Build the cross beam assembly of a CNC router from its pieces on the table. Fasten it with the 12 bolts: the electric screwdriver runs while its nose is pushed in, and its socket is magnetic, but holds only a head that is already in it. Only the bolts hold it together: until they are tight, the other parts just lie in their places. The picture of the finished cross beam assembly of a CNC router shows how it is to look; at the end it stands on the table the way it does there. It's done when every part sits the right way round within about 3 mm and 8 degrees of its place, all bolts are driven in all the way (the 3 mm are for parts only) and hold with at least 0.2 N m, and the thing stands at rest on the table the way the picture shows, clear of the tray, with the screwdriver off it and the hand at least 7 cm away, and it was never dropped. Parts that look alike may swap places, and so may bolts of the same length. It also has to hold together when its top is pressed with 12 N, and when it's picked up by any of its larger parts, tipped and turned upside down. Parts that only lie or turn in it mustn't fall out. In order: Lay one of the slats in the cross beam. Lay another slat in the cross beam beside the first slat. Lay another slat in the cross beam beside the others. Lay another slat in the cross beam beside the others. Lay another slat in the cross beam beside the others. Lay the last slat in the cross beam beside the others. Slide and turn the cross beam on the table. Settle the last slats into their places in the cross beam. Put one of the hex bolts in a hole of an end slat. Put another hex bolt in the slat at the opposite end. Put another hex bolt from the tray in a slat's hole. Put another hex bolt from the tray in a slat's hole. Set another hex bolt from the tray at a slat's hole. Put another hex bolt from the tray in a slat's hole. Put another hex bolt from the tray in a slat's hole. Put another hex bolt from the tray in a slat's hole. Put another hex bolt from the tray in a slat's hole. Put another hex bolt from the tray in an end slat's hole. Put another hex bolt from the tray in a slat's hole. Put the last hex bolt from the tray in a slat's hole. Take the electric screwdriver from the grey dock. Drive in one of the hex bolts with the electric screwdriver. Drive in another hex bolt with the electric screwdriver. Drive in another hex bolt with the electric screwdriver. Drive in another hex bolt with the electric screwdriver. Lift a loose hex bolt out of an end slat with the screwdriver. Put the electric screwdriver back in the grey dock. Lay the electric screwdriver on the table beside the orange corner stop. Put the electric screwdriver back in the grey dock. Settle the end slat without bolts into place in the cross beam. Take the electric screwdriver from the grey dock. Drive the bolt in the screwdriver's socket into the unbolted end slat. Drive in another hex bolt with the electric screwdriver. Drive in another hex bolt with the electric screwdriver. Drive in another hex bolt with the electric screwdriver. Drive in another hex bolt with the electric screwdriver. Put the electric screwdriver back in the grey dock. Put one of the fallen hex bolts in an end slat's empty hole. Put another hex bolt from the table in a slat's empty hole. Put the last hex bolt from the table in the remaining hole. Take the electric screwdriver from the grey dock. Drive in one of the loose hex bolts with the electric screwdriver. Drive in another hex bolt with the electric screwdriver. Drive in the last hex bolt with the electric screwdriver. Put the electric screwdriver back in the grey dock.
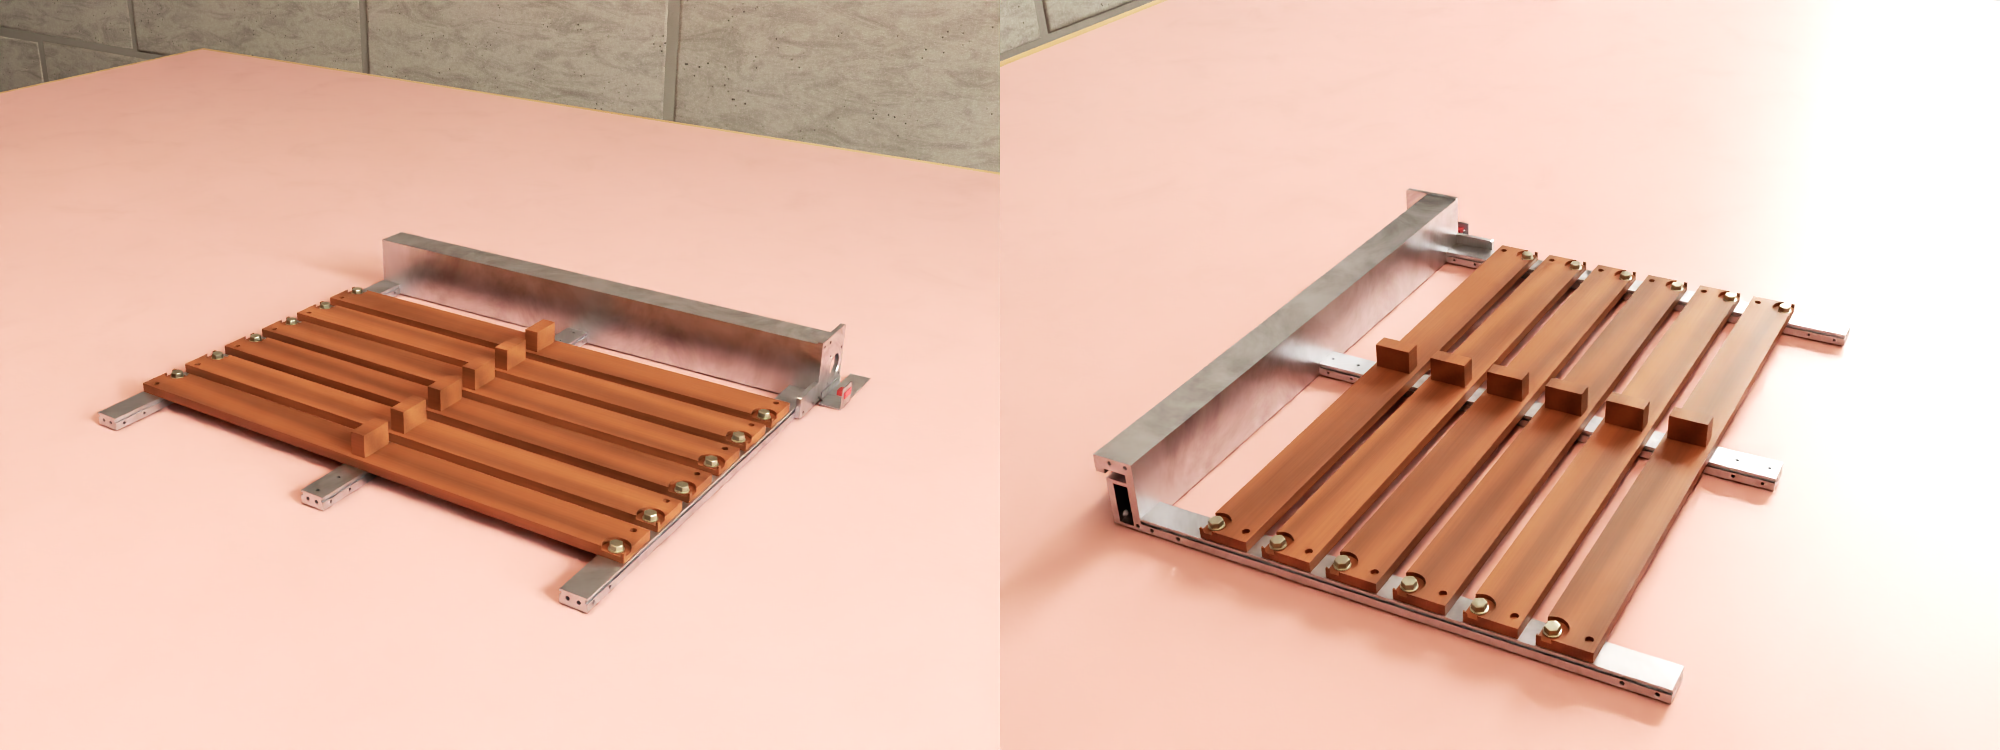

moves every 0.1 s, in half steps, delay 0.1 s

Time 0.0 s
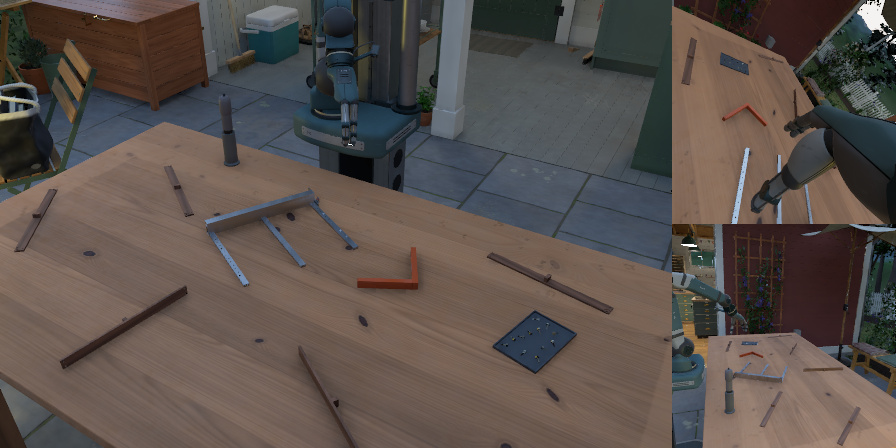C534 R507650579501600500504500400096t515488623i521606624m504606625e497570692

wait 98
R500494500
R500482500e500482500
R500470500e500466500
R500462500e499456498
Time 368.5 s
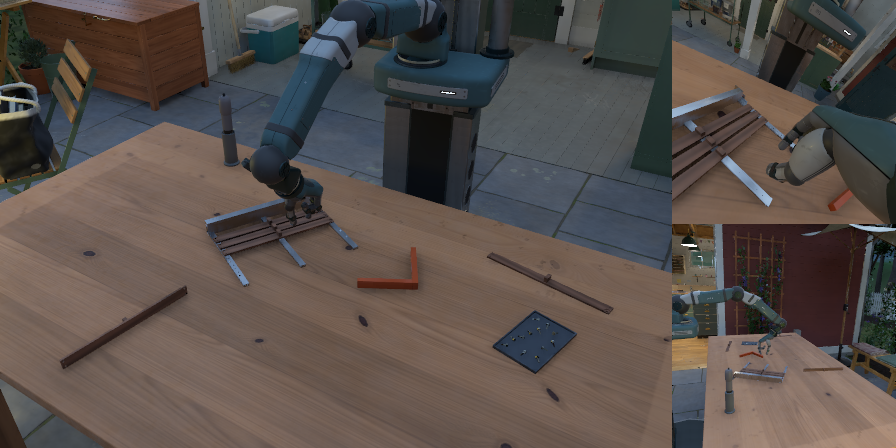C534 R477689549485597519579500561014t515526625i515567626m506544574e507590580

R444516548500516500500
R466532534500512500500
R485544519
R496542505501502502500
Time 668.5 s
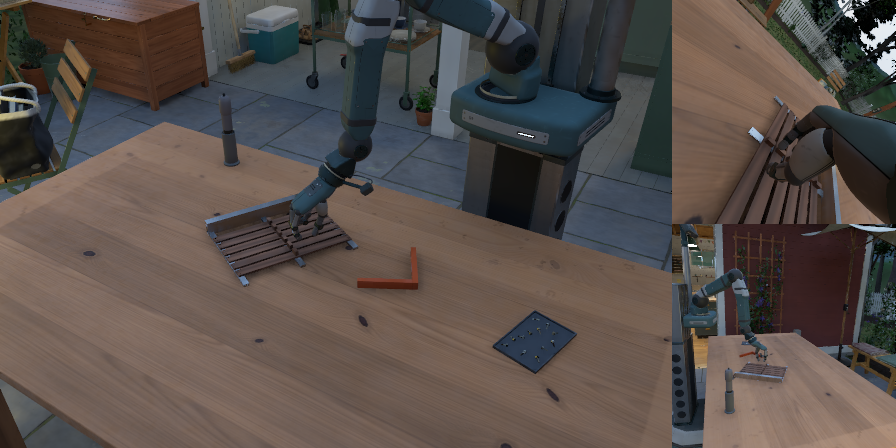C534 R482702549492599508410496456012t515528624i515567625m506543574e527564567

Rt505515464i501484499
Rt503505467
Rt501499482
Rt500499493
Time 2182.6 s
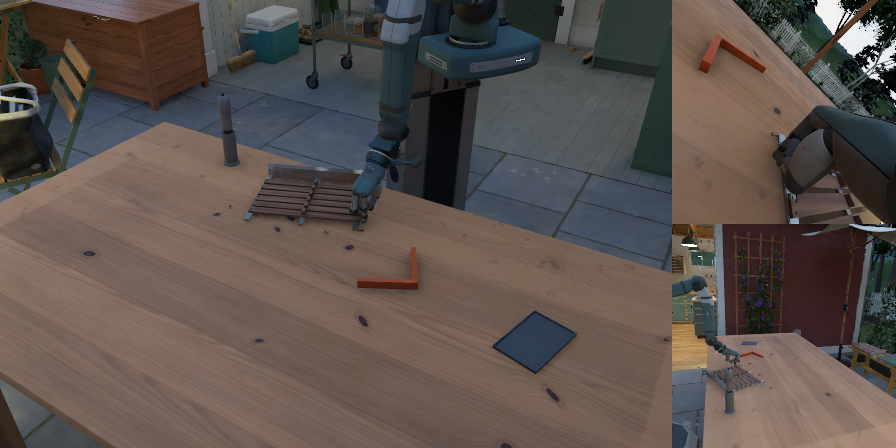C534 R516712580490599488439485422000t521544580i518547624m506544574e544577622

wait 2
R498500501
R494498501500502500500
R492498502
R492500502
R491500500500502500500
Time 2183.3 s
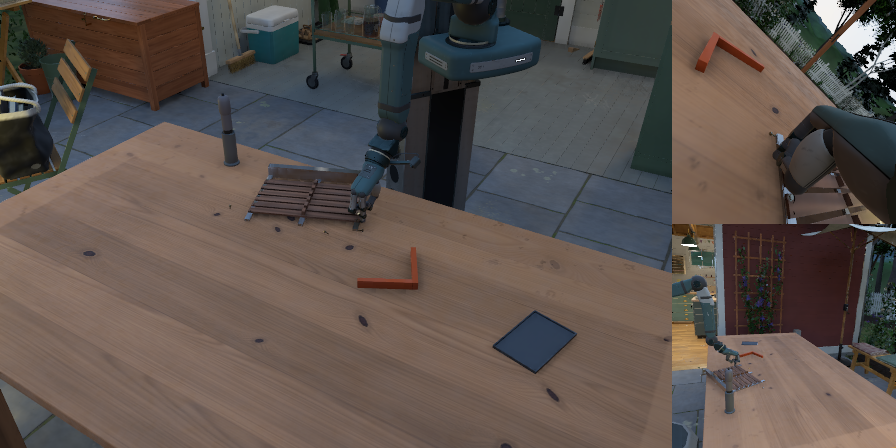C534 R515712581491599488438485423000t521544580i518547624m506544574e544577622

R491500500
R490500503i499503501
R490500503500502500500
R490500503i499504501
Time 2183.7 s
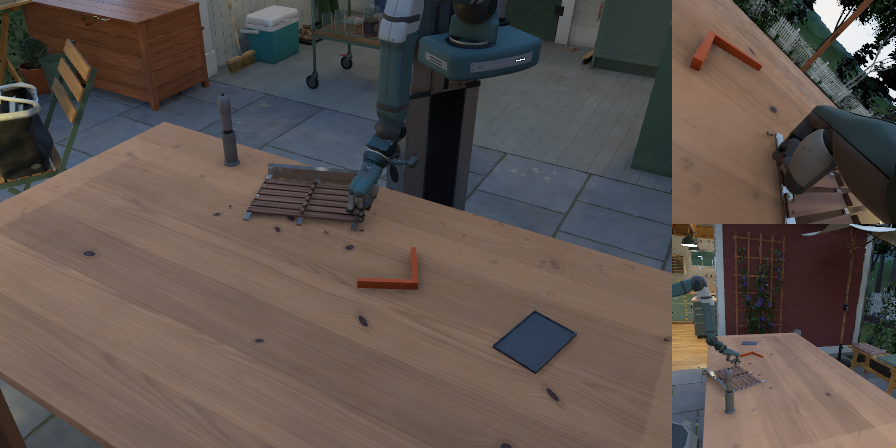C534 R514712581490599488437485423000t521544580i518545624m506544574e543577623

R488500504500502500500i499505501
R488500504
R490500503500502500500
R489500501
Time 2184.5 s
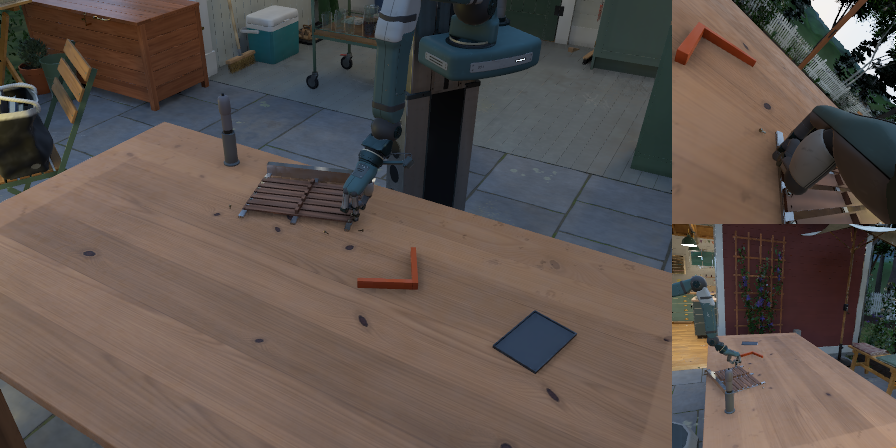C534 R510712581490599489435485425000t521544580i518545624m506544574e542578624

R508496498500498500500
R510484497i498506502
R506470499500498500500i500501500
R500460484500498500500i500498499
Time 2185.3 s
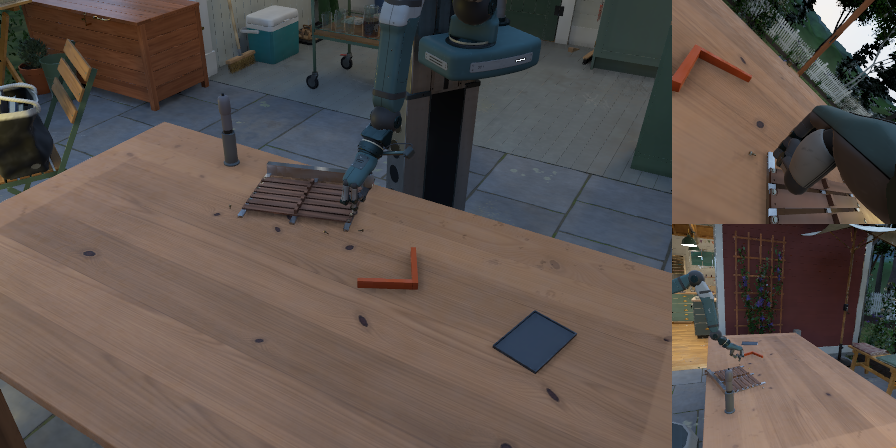C534 R510702575491599488438485423000t521544580i517549625m506544574e546570625

R498492488
hold
hold
hold
hold
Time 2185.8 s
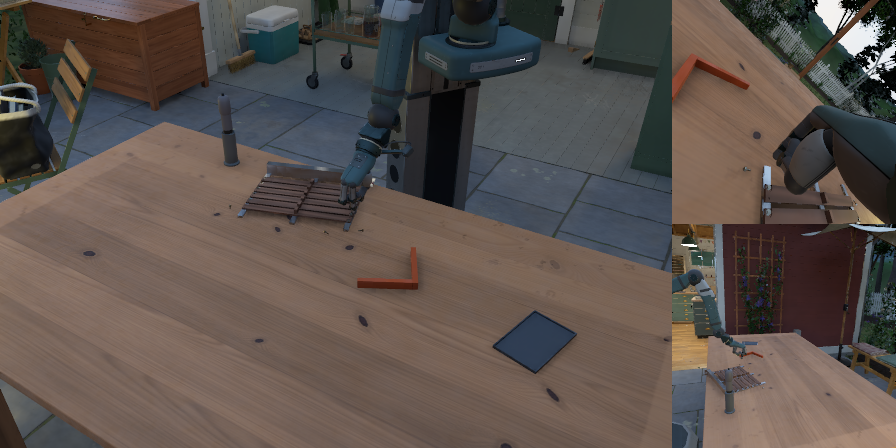C534 R509699571491599488439485422000t521544580i517546624m506544574e547569625

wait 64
Ri500501500
Rt500500509i499510503
Rt498492529i498525505
Rt496467542i498544503
Rt495451533i499543499
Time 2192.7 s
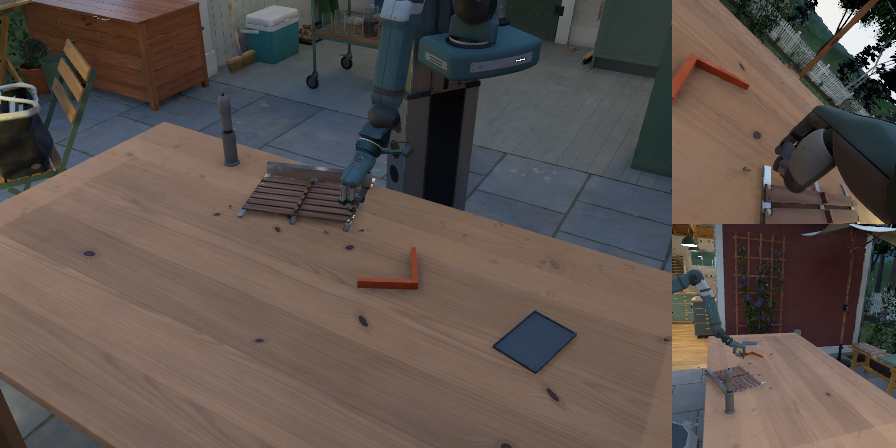C534 R509699571491599488439485422000t520541600i516564628m506544574e547569625

Rt496453514
Rt498474500i500515496
Rt499488498i500510497
hold
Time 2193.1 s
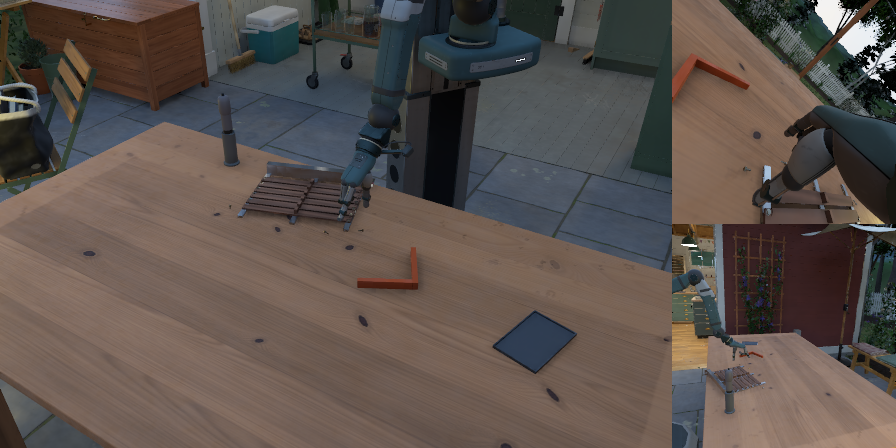C534 R509699571491599488439485422065t515491624i515599626m506544574e547569625

hold
R501502502t500512501i500491501
R504510507503504494500t501516500i500489501
R507522512504508486500t500514498i500487500
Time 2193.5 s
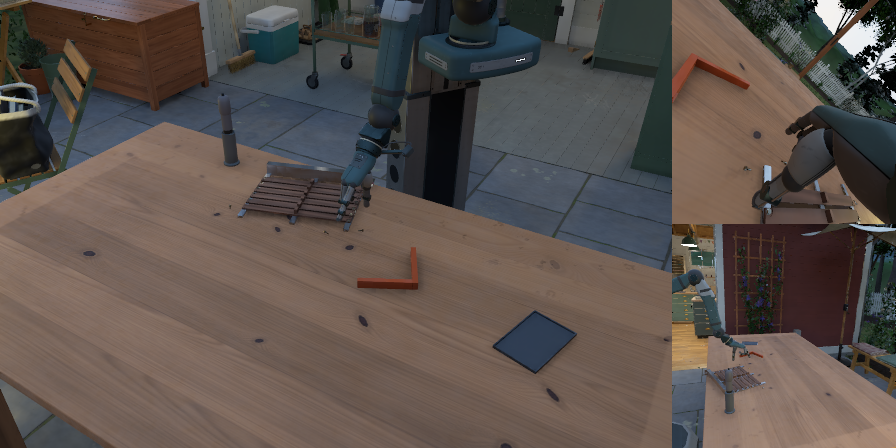C534 R509700571491599488438486422061t515495624i515599625m506544574e547569625

R507532508507512483500t500510493i500488491
R504536503507512483500t500512485i500487484
R501530502505508488500t501510485i501489484
R501522502t501511490i501490491
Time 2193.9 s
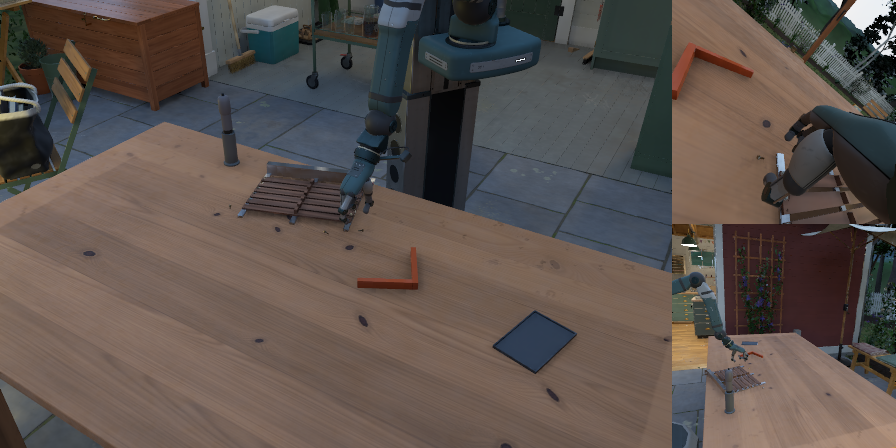C534 R511707573503600493431497427034t516513613i515580613m506544574e546572624

R501512502t501511495i501490497
Rt501511499i501488500
Rt501510499i501488500
Rt501506500i501495500
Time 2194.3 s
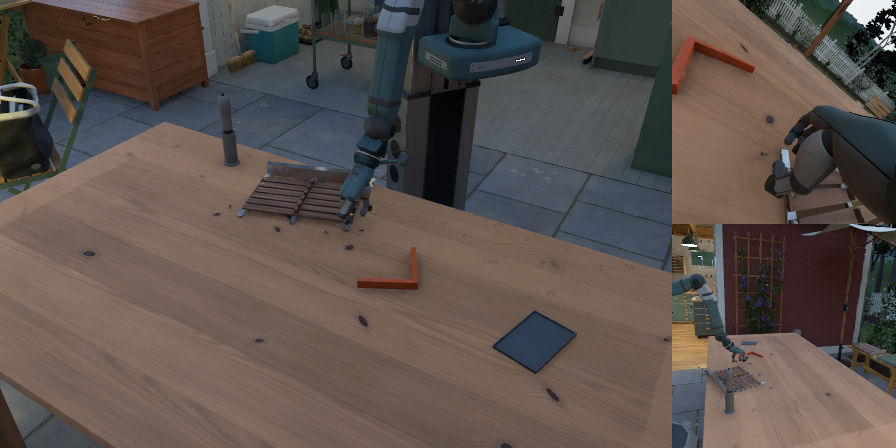C534 R511709573504600494431498428015t517525607i517567608m506543574e545575623

Ri501496500
Rt500499500i500498499
Rt499496499i500495498m500500499
Rt500500498i501494497m501500497
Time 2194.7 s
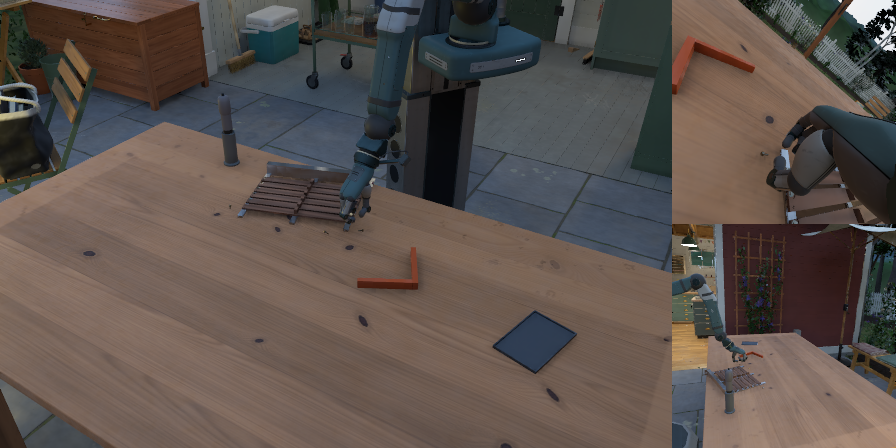C534 R511709573504600493431498428009t517528606i518562607m506543574e545574623

Rt500503499i501494498
Rm500500497
Rt500503500m500500497
Rt500502499m500500497
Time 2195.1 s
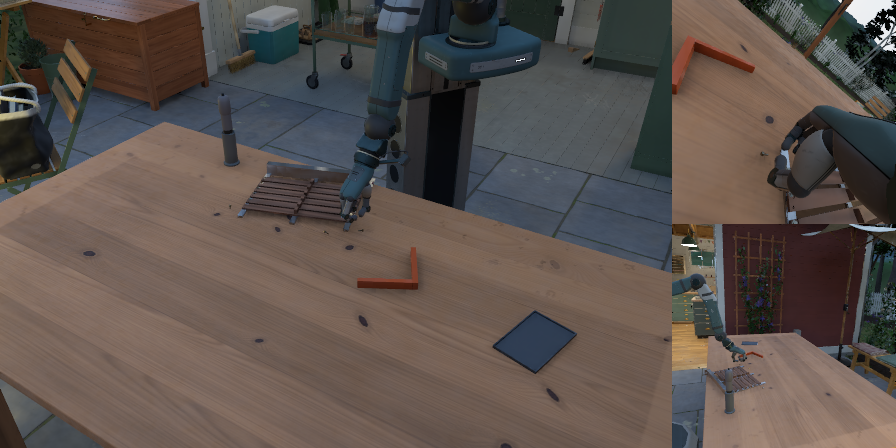C534 R511709573504600493431498428004t517531605i519556605m506543570e545574623

Rt500502501i499505503m500500505
Rt500501501
Ri499504502
hold
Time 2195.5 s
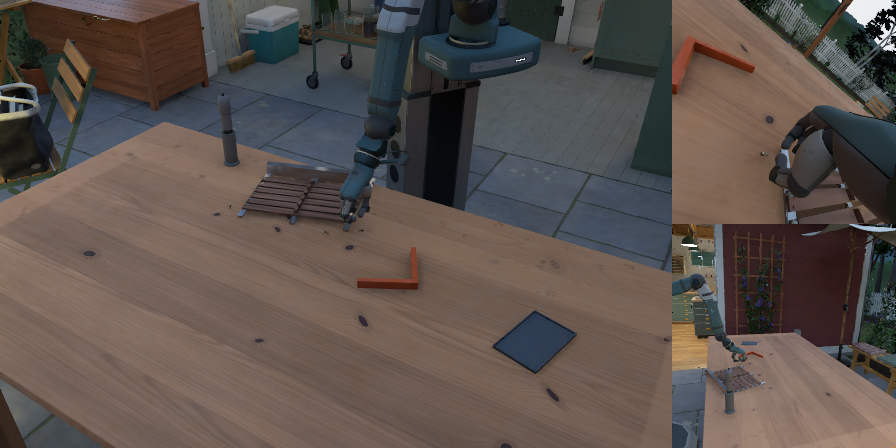C534 R511709573504600493431498428003t517533606i518560608m506543574e545574623

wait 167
R503506496
R508516489498498501500
R509524486498496501500
R508528489
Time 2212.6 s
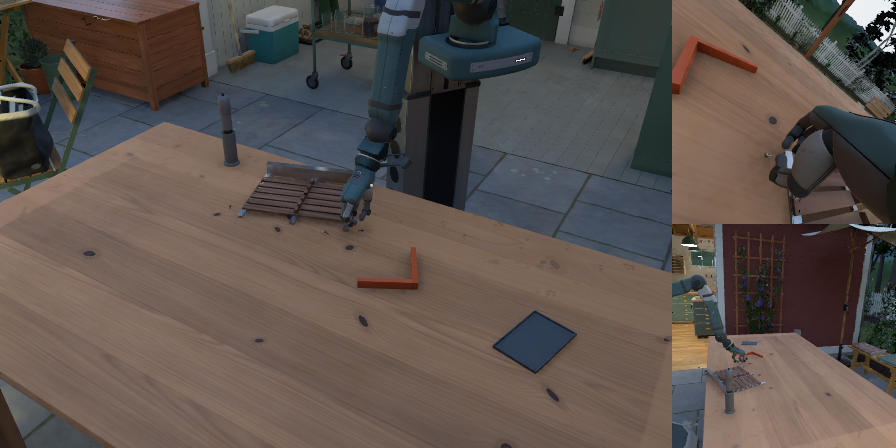C534 R512711571503600493432497427004t517533606i518561608m506543574e545576622

R503524494498498501500
R503520501
R500512500
R500504500
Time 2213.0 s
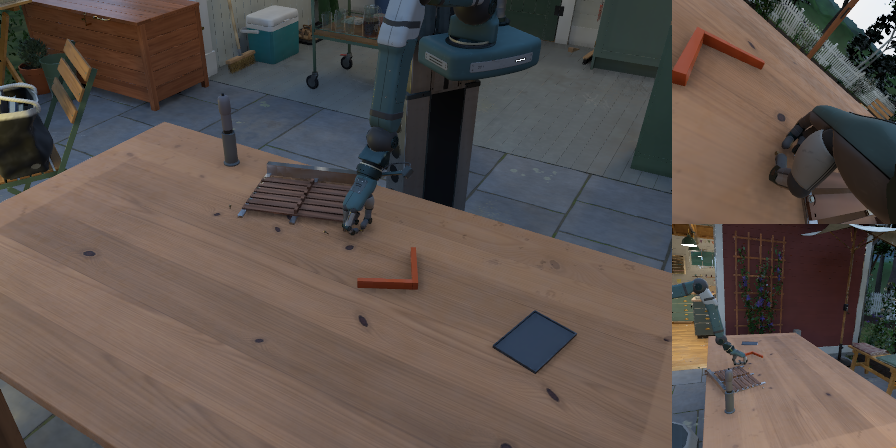C534 R513716571503600492433496426004t517533606i518561608m506543574e545581620

hold
Rt500504501i501495500
hold
Rt500504500i501494499
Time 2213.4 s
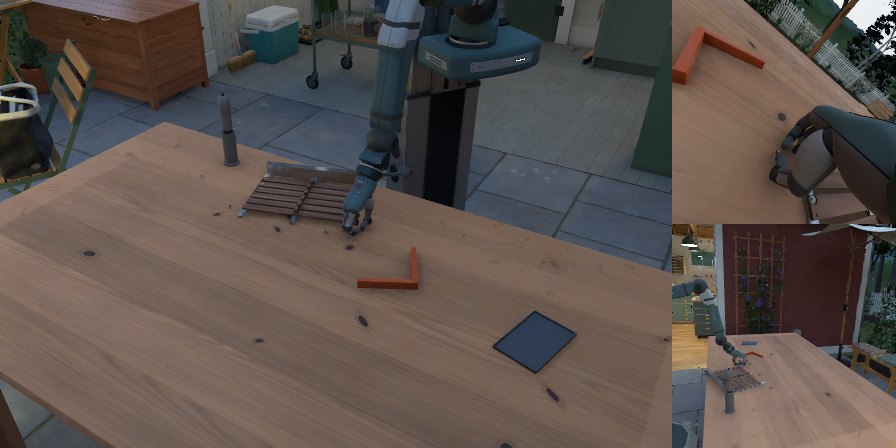C534 R513716570503600492433496426001t517535607i518558608m506543574e545582620

Ri500494500
Rt500502500i500495500
hold
Rt500503500
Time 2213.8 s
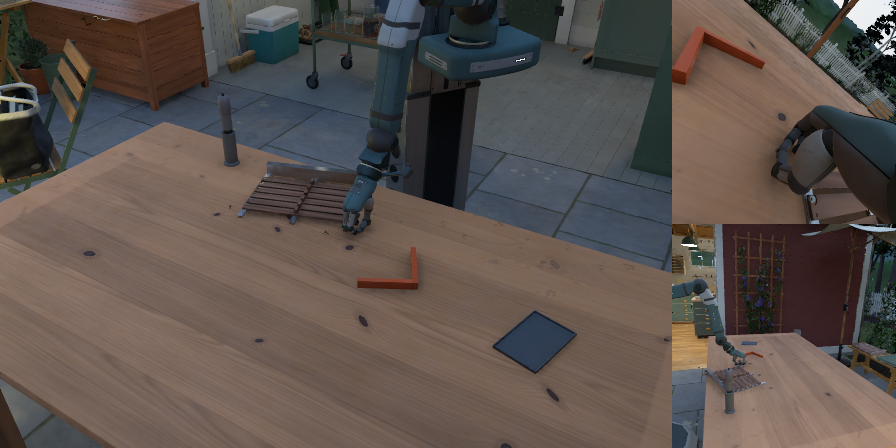C534 R513716570503600492433496426000t517538607i519552608m506543574e545582620

Rt500500499i500498499
Rt501502498i501496497m500500499
Rt501504497i501494496m500500497
Rt501505497
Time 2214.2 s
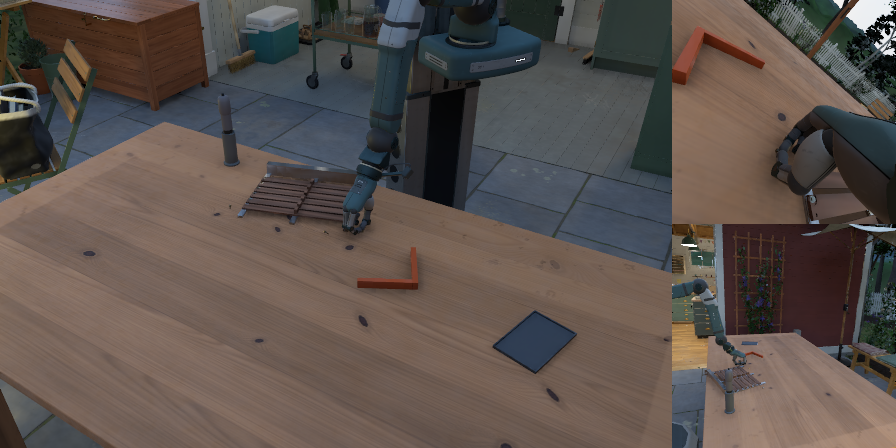C534 R513716570503600492433496426000t518538606i519551608m507543574e545581620

Ri501494497m500500497
Rm500500497
Rm500500497
Rm500500497
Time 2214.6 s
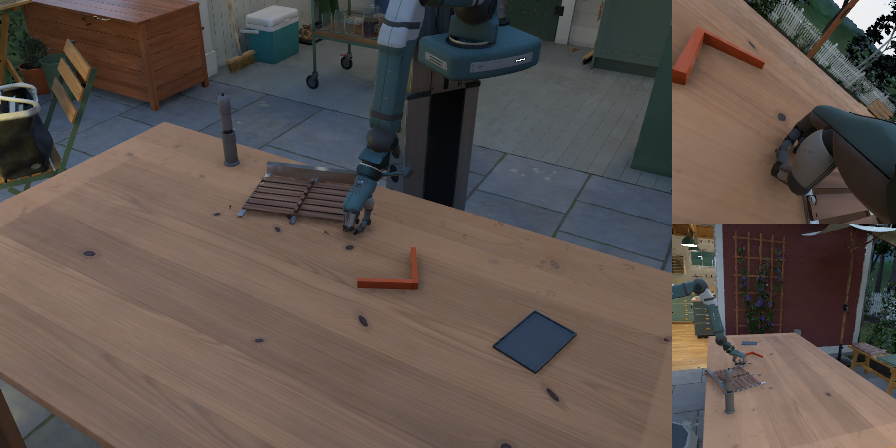C534 R513716570503600492433496426000t518538606i519551608m507543570e545581620

Rm500500497
Rm500500497
Rm500500497
Rm500500497
Rm500501498
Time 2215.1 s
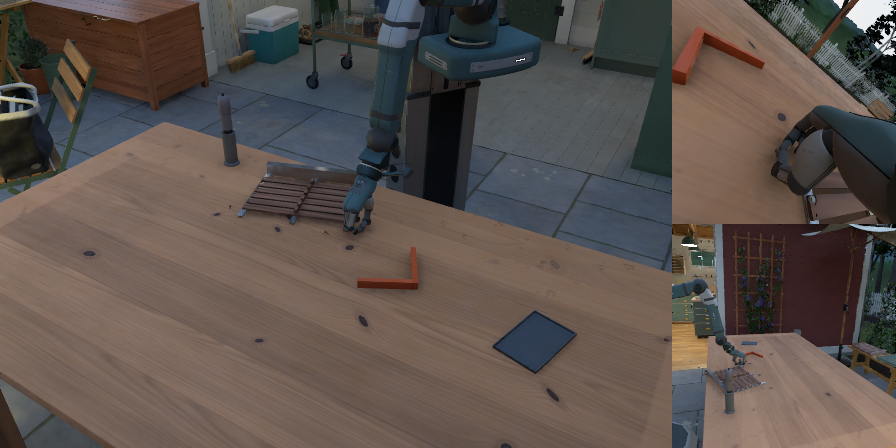C534 R513716570503600492433496426000t518538606i519551608m507544566e545581620

Rm500501498
R500498500m500501499
R500494500
R500488500i501495496
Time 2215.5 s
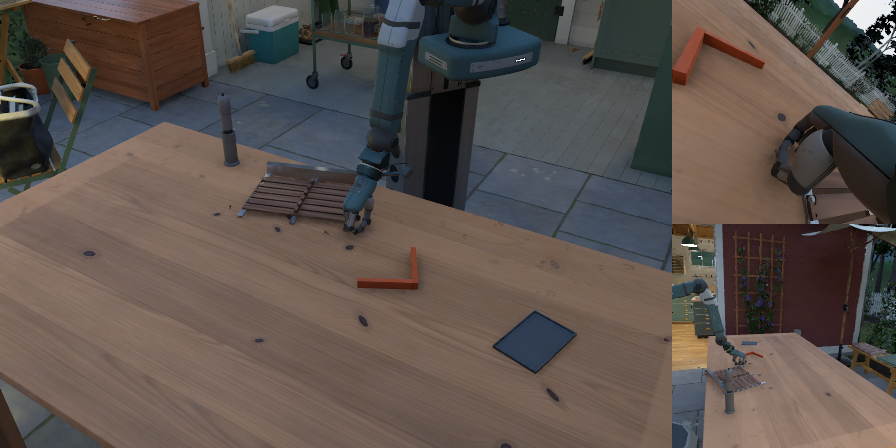C534 R513716570503600492433496426000t518538606i519551608m507545563e545581620

R501486502
R501486502
R500488500t500505498
hold
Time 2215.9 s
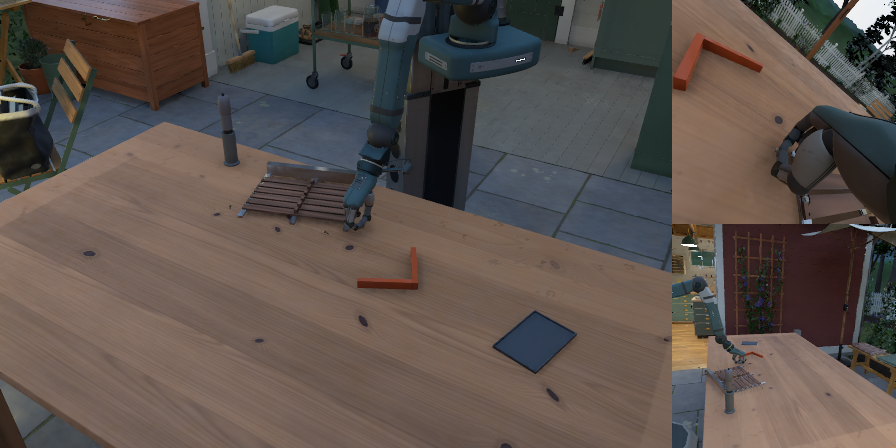C534 R513713571503600492433496426000t518538606i519550608m507545563e545579621

hold
hold
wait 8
R500498500
R498486501
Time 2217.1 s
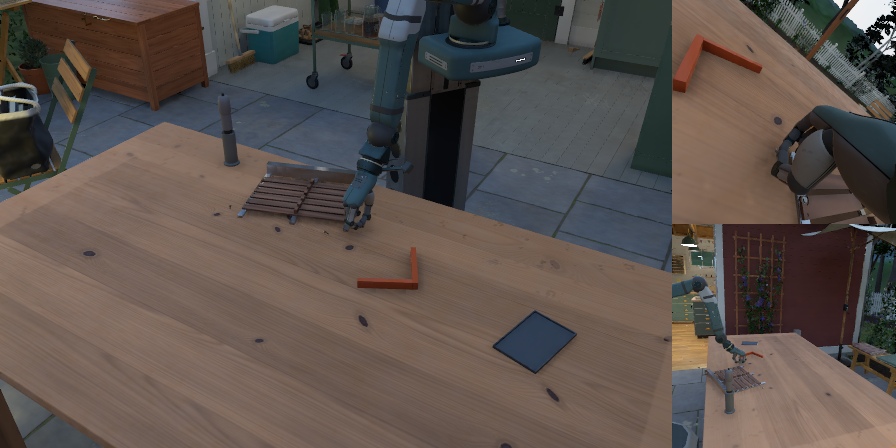C534 R513713571503600492433496426000t518539606i519551608m507545563e545578621

R497468499499502498500
R481452503498508496500
R459448508498514496500
R437464514495520496500
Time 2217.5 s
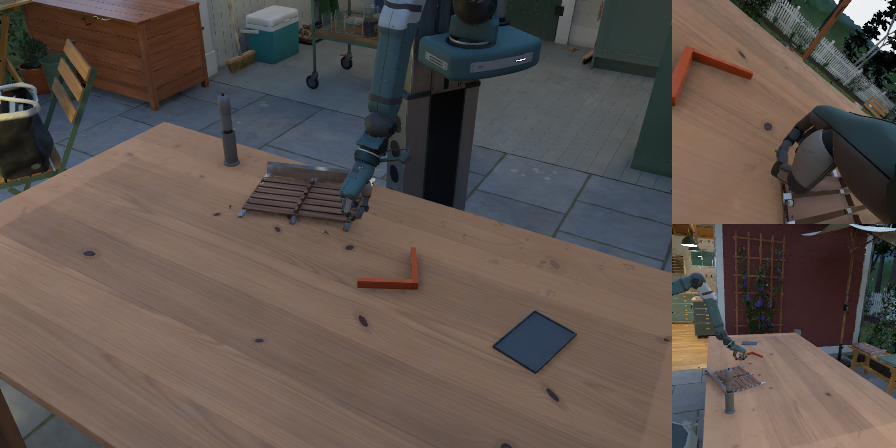C534 R510705571504600491430496429000t518539606i519551608m507545563e546573623

R419484519493524495500
R409498524493528495500
R404500529493528495500
R405500535493528495500
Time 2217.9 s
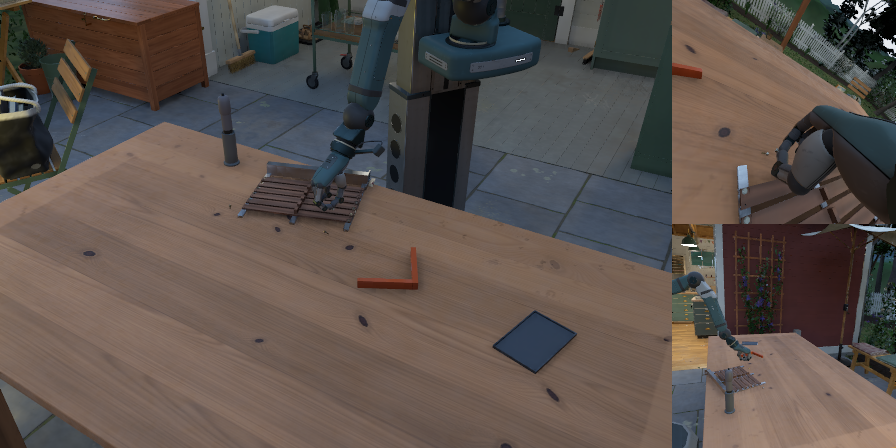C534 R490702575506599485416497446000t518539606i519551608m507545563e538573630

R405500540491528496500
R406500541491528496500
R407496543491528496500
R410496548494526497500
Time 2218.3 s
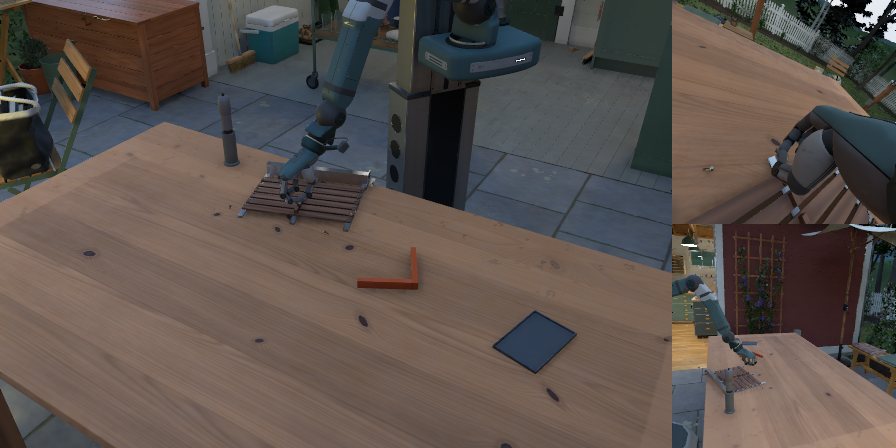C534 R472702582506597478407497463000t518539606i519550607m507545563e532576635

R412496552494524497500
R416498554495524498500i501495497
R419498557495522498500
R426500556496520500500
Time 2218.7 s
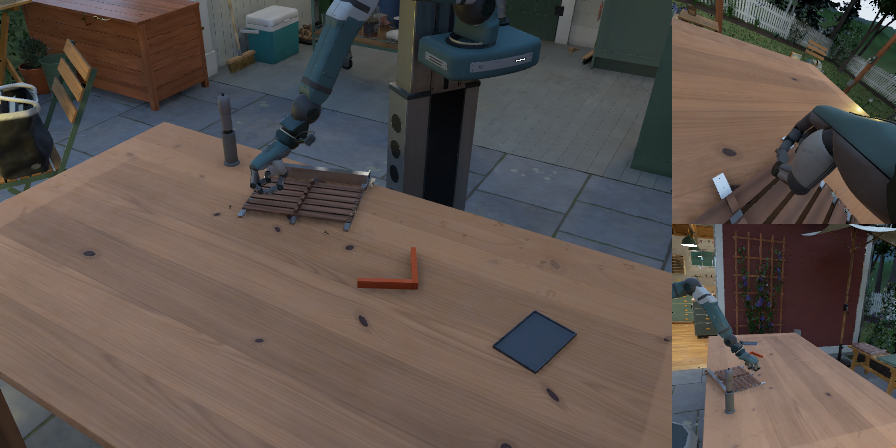C534 R454701593504596472402498481000t518539606i519550607m507545563e525580642

R433504552498516501500
R444512544498512501500
R457524534500508500500
R473528521501504502500
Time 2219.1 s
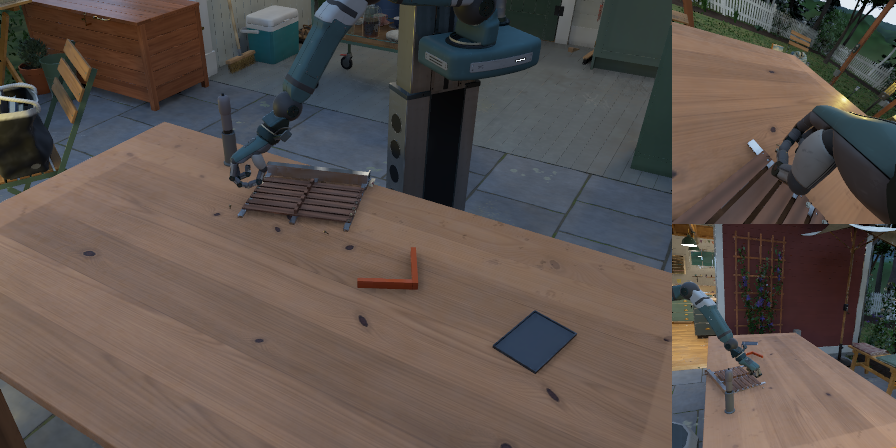C534 R440703602501595470400499492000t518539606i519550607m507545563e520586648

R487530509
R497522504
hold
hold
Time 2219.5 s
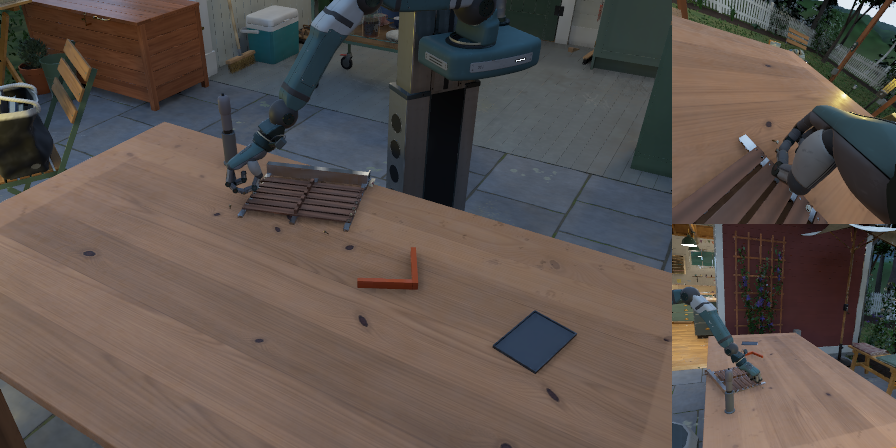C534 R438708604500596471400498493000t518539606i519550607m507545563e518592649

hold
hold
hold
R500500500
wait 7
Rt501505497
hold
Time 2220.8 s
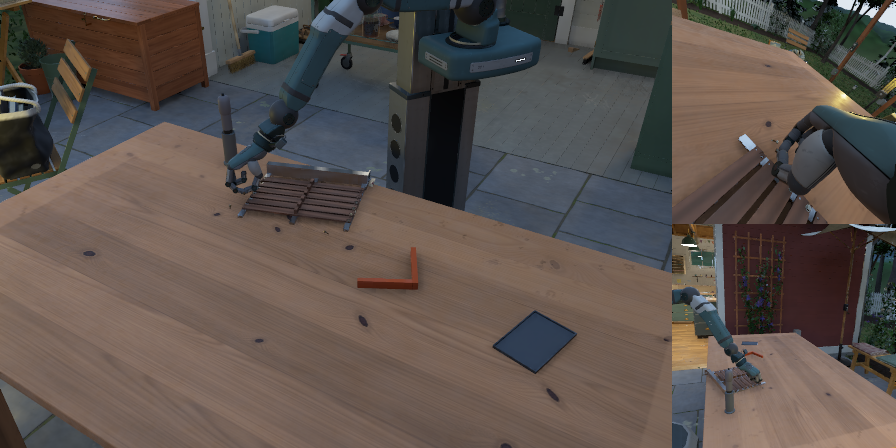C534 R438708604500596471400498493000t518539606i519550607m507545563e518592649

hold
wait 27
Ri501496498
hold
hold
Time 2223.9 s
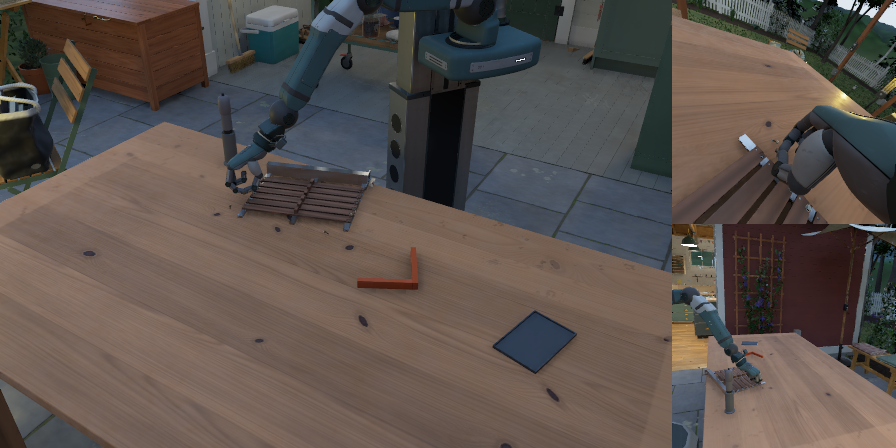C534 R438708604500596471400498493000t518539606i519550607m507545563e518592649

hold
hold
hold
hold
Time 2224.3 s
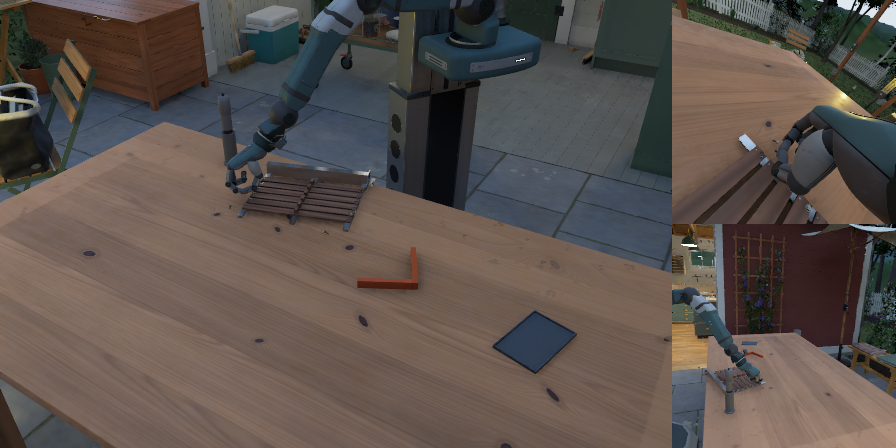C534 R438708604500596471400498493000t518539606i520550608m507545563e518592649

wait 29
Rt501506497
hold
hold
hold
hold
hold
hold
hold
hold
R502502492
R506504481500498500500
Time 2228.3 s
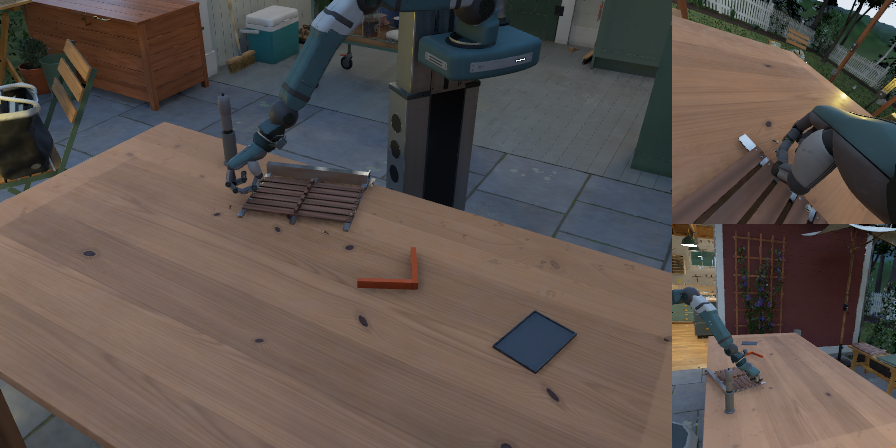C534 R438708604500596471400498493000t518539606i520550608m507545563e518592649

R507508476500496500500
R506510474500496500500
R506514481
R502516492500498500500
